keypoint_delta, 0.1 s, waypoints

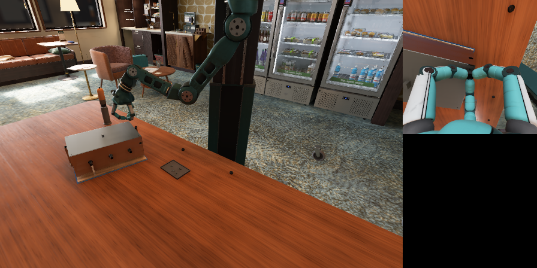R -368 481 977, 0 100 0, 95 0 32, 11, tips 0 -13 135, 12 7 135, -12 7 135. Base. Camera 616, 0 50 87, 100 -1 0

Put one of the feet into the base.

R500511500511501503490501496t500505496i492496494m509495494 B500500500
